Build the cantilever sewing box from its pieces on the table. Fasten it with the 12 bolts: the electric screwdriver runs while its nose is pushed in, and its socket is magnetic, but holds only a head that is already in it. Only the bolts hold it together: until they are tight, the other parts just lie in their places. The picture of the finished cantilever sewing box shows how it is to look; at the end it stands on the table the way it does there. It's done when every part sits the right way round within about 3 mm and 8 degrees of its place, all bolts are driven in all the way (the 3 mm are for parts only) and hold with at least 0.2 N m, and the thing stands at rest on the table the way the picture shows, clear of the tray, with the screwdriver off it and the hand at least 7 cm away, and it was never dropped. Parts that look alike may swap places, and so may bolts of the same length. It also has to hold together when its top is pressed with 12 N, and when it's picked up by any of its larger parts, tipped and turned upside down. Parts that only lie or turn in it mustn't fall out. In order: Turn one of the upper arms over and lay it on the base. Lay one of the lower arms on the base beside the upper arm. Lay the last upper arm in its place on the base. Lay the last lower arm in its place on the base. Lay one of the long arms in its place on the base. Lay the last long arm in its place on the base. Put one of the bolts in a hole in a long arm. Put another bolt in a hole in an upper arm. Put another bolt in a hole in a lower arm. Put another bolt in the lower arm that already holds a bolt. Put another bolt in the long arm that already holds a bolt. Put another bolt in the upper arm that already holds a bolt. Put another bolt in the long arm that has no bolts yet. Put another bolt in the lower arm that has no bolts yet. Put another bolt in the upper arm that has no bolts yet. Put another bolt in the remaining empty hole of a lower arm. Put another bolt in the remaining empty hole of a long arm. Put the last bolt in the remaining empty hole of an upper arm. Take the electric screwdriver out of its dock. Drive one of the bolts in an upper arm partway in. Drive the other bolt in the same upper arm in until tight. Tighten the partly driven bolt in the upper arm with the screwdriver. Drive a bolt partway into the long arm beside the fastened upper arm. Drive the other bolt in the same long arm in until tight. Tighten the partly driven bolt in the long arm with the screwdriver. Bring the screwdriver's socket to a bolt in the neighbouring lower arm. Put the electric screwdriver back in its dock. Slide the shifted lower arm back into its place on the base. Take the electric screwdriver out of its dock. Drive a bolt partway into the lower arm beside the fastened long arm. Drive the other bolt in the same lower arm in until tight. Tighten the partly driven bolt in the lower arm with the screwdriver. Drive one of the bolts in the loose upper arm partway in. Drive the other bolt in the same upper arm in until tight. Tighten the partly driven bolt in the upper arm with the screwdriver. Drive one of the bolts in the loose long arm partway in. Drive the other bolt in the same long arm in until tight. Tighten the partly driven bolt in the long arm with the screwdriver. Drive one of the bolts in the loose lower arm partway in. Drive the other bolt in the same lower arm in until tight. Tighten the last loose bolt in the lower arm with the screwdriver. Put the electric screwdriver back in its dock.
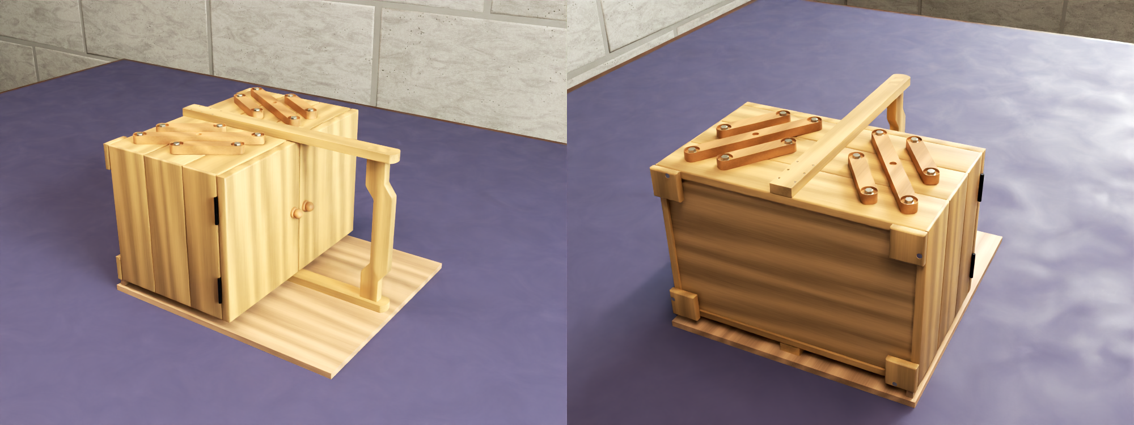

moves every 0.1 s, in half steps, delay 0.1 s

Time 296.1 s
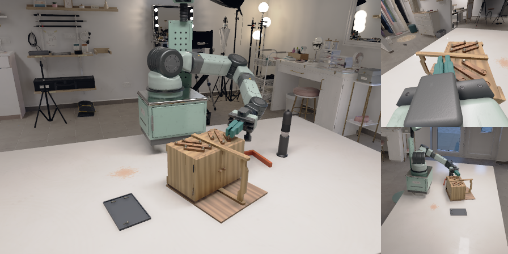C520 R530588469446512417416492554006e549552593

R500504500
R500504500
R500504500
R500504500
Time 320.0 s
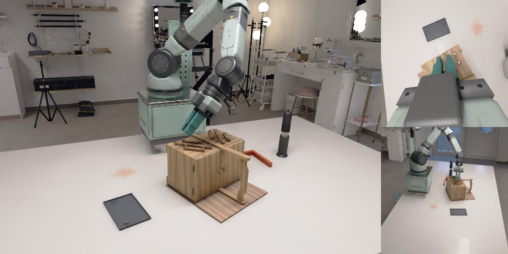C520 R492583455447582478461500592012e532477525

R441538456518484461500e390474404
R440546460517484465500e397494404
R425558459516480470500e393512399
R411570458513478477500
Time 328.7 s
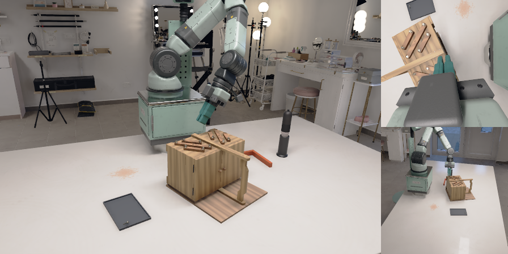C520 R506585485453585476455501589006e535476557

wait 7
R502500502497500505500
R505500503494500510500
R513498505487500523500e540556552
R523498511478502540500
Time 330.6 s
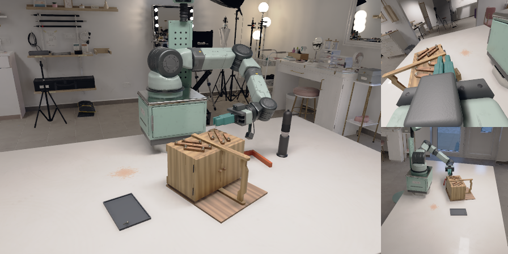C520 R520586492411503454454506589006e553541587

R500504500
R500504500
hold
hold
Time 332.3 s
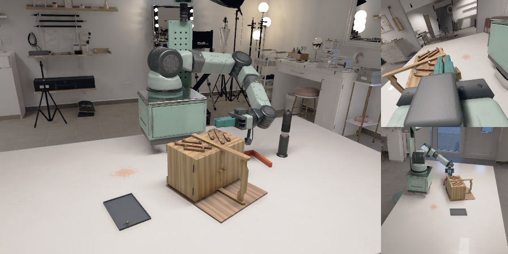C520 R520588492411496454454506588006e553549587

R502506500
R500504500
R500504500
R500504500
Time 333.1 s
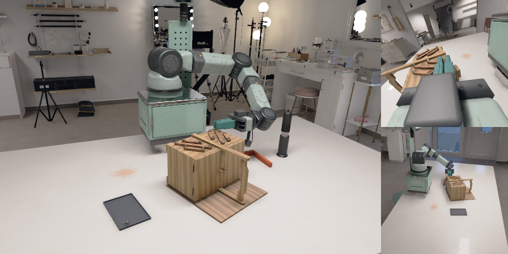C520 R520589492411496454454506588006e553550587

hold
hold
hold
hold
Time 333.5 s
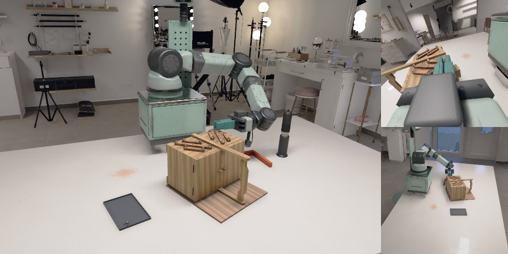C520 R520590492411496454454506588006e553550586

hold
R498500500
hold
hold
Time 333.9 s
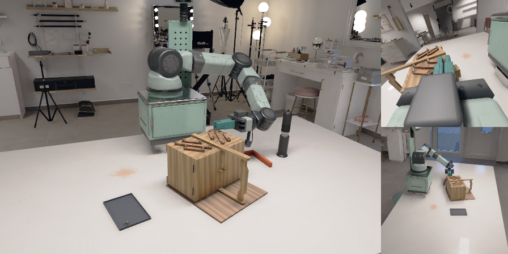C520 R520590492411496454454506589006e553550586

hold
hold
hold
hold
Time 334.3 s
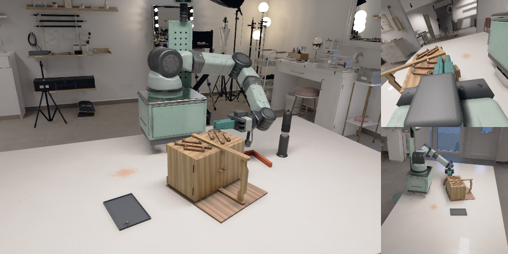C520 R520590492411496454454506588006e553550587

hold
hold
R500500500500500500514
R500500500500500500508
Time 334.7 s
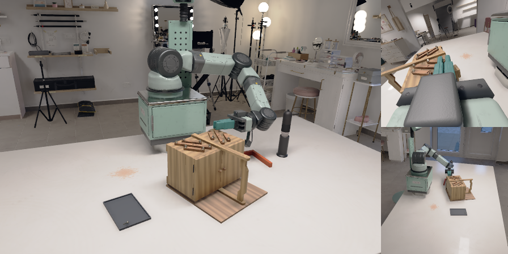C520 R520590492411496454454506588006e553550587

hold
hold
hold
R500494500
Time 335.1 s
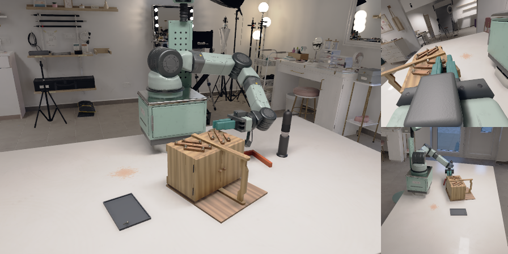C520 R520590492411496454454506588014e553550587

R500486500
R500470500500502500500
R498452498
R496448491503510495500
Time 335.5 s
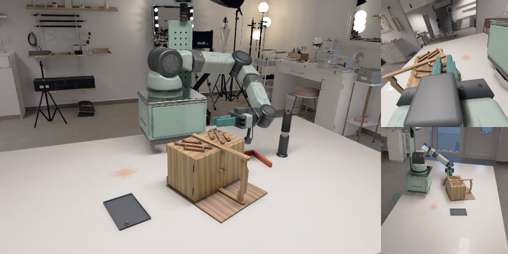C520 R520585492411496455455506589014e553548587

R495458479506522488503
R493478467508536482500
R488494457509544475500
R485504450506550472495
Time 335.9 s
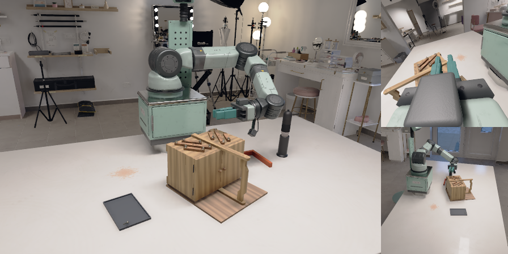C520 R518578487404507473473506596017e557538577

R482508447503554469500
R482510447501554467500
R480508449499552467500
R478508448495552468500
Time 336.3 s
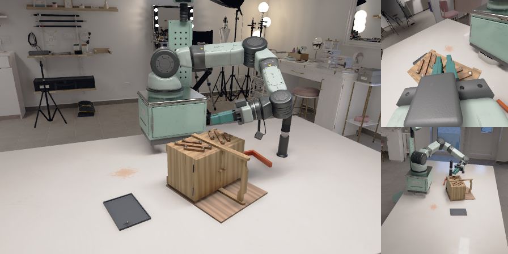C520 R515580476405530511513506599012e561530547

R476508448493552471500
R474506446490552472500
R471506445485552471500
R471508445481554471500
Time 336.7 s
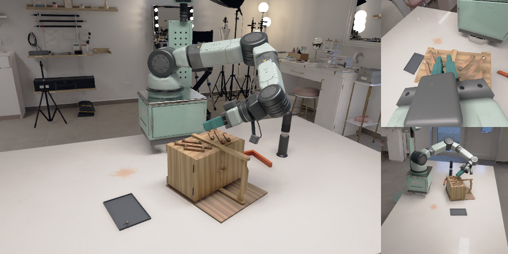C520 R509581463428554544555504583012e553522514

R469508443480554474500
R465506442479552478500
R461506443477552481500
R458512442473552481500
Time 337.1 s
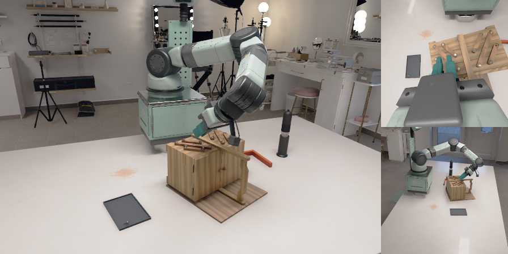C520 R501583451459571557583504555012e541518494

R453516439472554484500
R450532440470554486500
R446550442469554491500
R442566443468554495500e455524453
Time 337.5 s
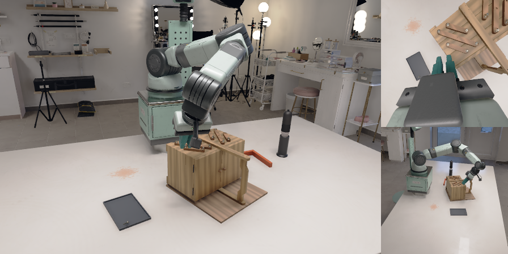C520 R492588440486585552598502522012e531517484

R438572444469552497500
R430576446467554499500
R427578447466554504500
R423576450469552507500e464538469
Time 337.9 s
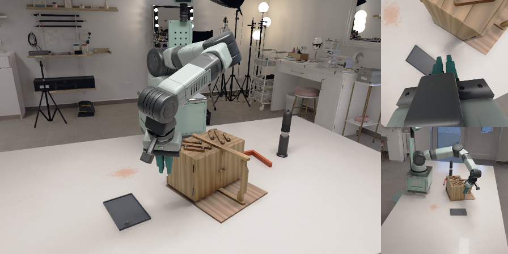C520 R478603428505595532598501482012e520522474

R420576452470554511500
R421576458472550512500
R431572466476542512500
R451566480484530510500e485546489
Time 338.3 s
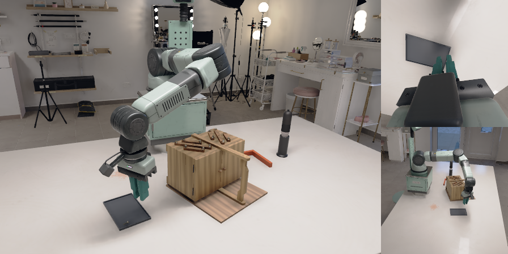C520 R462619418506599510585500447012e512530467

R473560490491516506500
R491542496495506503500
R498524498
R500512500
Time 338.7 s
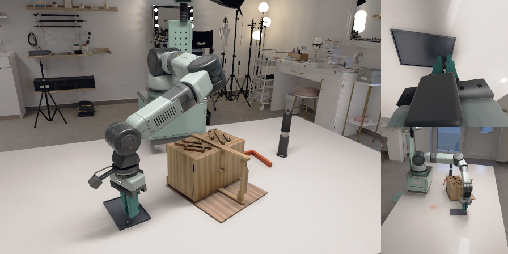C520 R456630416503600503578499437012e509538465

hold
hold
hold
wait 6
R500504500
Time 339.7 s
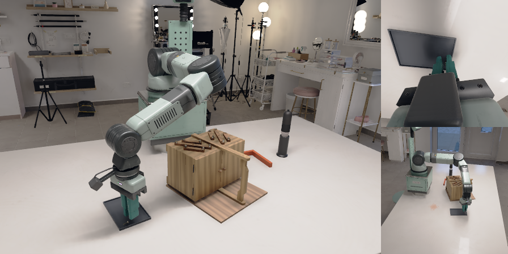C520 R456631416503600503578500437012e509539465

R497510497502500500500
R497514495
R497514497
R498512500
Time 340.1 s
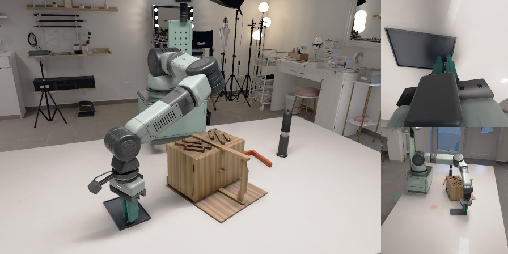C520 R456633415503600503578500437012e508540464

hold
R498502502
R497500503
R495500505
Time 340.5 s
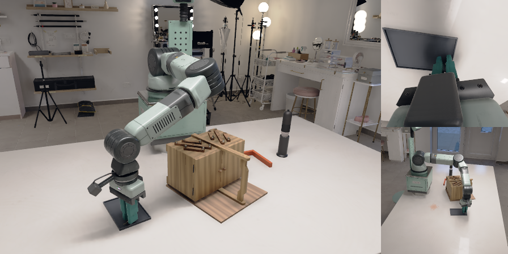C520 R455634415503600503578500437012e507541464

R495500505
R497502503
R498504500
R500506500
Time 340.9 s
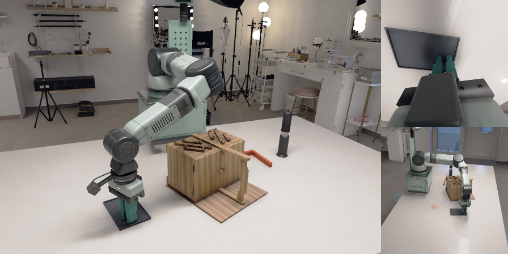C520 R454634416503600503578500437012e507541464

R500506500
R500504500
R500504500
R500502500500500500488
hold
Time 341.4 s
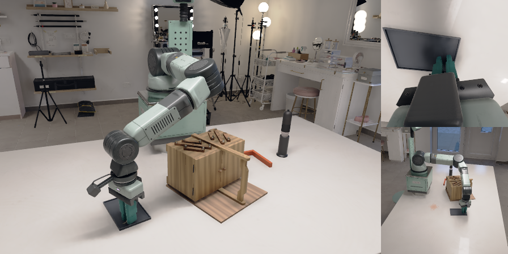C520 R454635416503600503578500437012e507542464

hold
hold
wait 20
R500498500
R500492500e505500503
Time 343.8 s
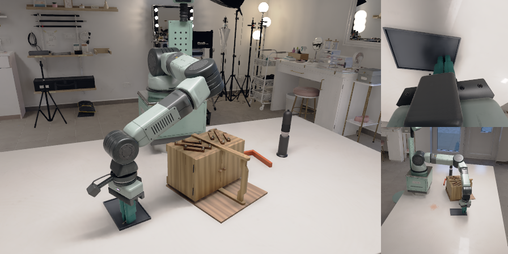C520 R454635416503600503578500437006e507542464

R502470502500498500500
R505444503500496500500
R520424508502484498500
R541416519505470497500e536446523
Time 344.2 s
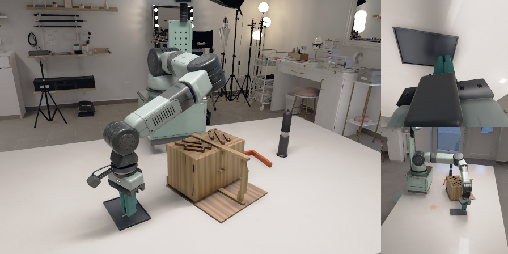C520 R455627417503600503579500439006e509538465

R562414529509454496500
R574414539511442495500
R578414544514436497500e558440550
R576414548514436499500
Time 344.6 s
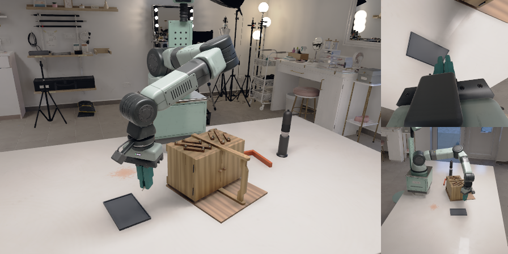C520 R469608424504599511596500471006e518524472

R573414553516436498500
R570412554516434500500
R563422553515434503500e548450569
R562428556513434503500
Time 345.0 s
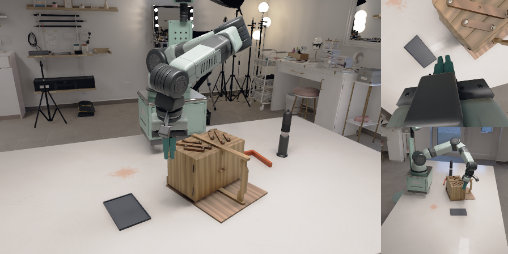C520 R484590434496598521598500518006e529512485

R558452559513434505500
R552478558514436507500e546480576
R550492557512436508500
R548496557510434508500
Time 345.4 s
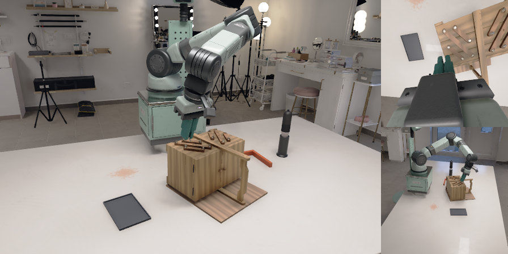C520 R496581447480595525578500563006e540504501

R541500556508436510500
R540500561507434513500e539492600
R536498560505436513500
R532498559505436511500
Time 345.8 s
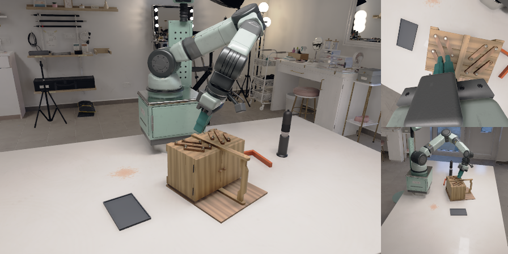C520 R505581459463591516540500592006e548501521

R529498557505436511500
R528500559503436514500
R522504554499440513500
R519510549498446511500
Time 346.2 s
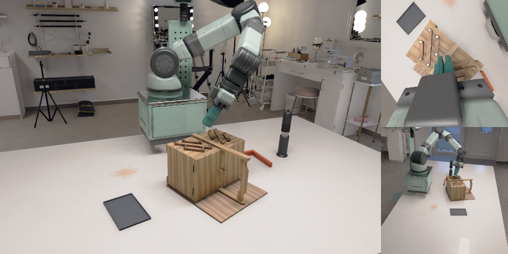C520 R511581472451587497492499600006e551497544

R514514536498460509500
R507516521499478504500e501510541
R502512508500490502500
hold
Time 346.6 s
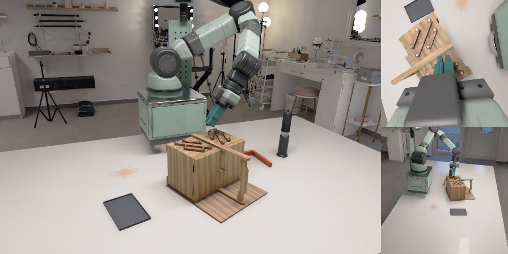C520 R513584478449585483468499595006e550496560

hold
R500500500
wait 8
R502500502497500505500
R509500502495500513500
R520500508491498531500
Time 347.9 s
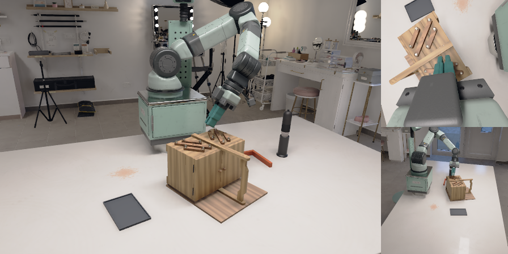C520 R514584479448584483467499594006e550498561

R534502513485498551500
R542506515480498566500
R547508516477498573500
R538512516477498571500
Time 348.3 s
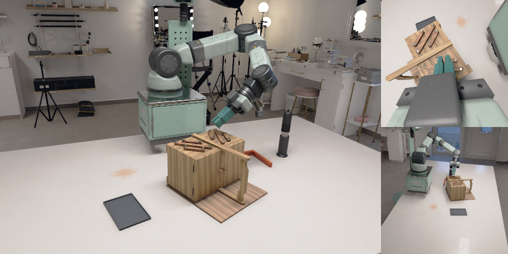C520 R520585481424559474466498594006e557522572

R529512512479498562500
R518510506486498546500
R509506502494500526500
hold
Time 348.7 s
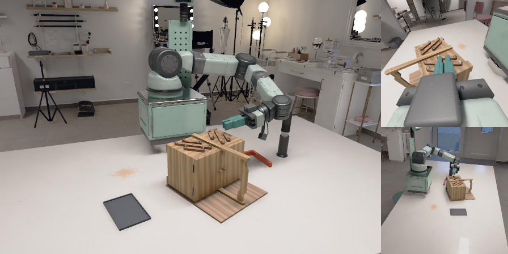C520 R527587483407517467466497594006e557551576

R500502500498500502500
hold
R500502500500500500500
hold
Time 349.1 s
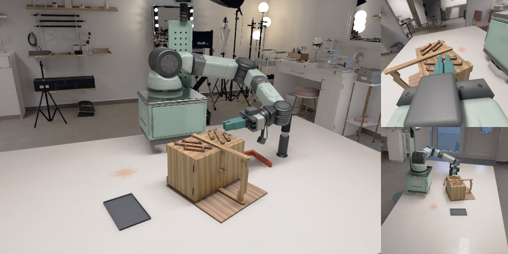C520 R527587483406512467466496594006e557554576

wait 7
R500502500
R500504500
R498506500
R498506500
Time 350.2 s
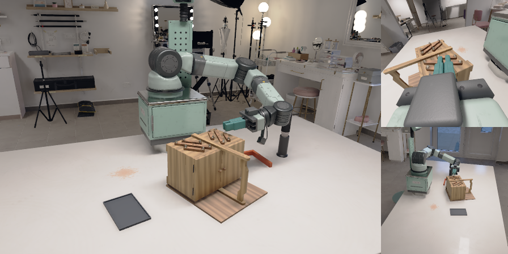C520 R527588483406512467466496594006e557554576

R500506502
hold
R500506500
hold
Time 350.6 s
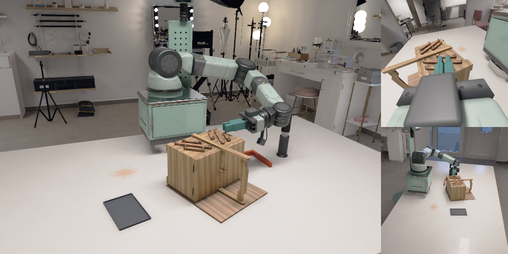C520 R527589484406512467466496594006e557554576

R500504500
R500504500
R500504500
hold
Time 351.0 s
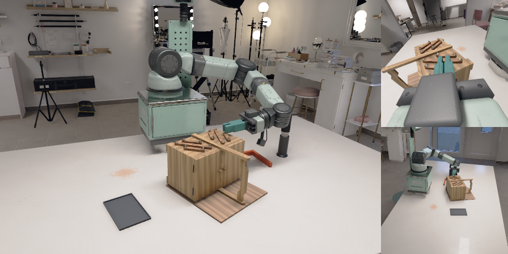C520 R527590483406512467466496594006e557555575

R500502500
hold
hold
hold
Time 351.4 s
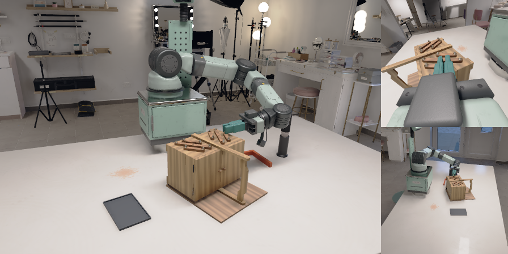C520 R527590483406512467466496594006e557555575

hold
hold
hold
hold
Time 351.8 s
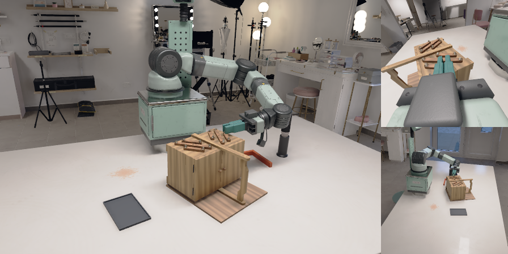C520 R527590483406512467466496594006e557555575

hold
hold
R500500500500500500514
R500500500500500500508
hold
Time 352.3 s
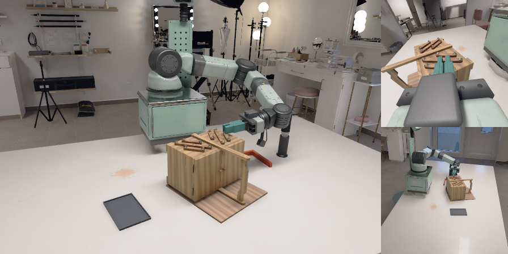C520 R527590483406512467466496594018e557555575

hold
hold
R500494500
R500488500
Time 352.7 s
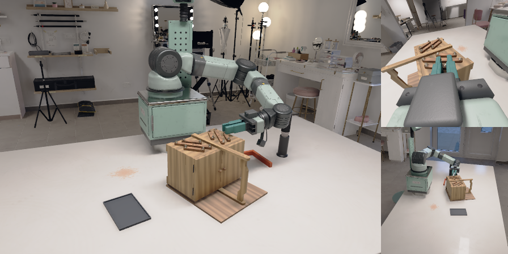C520 R527590483406512467466496594014e557555575

R502470500
R504450501500500498500
R519440504504496491500
R536444506508492482540e498436519
